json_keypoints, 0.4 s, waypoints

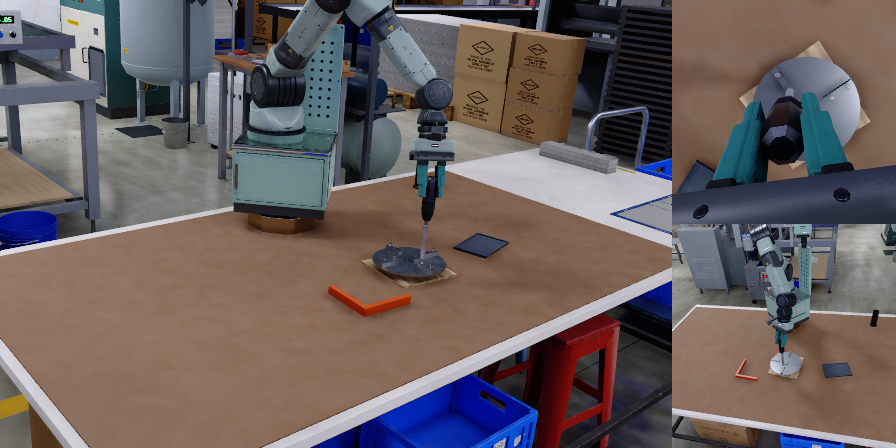R 290 381 216, 27 6 -96, 23 -97 0, 29. Camera 1976 261 739, -94 -5 -35, -8 99 7
{"arm": {"points": [257.4, 373.3, 331.3, 284.5, 404.4, 216.0, 295.9, 357.0, 216.2]}}

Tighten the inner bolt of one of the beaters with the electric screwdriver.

{"arm": {"points": [258.5, 373.4, 329.4, 289.1, 390.9, 214.3, 293.8, 371.5, 214.3]}}
